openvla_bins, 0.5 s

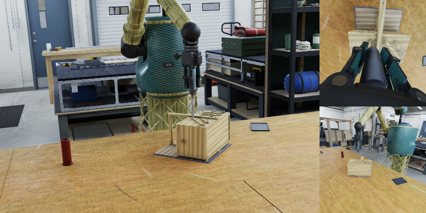R 147 -102 1761, 4 97 23, 70 -19 69, 32. Base. Camera 626, -5 -97 -22

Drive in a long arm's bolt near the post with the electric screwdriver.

128 131 129 128 128 128 52 128 128 128
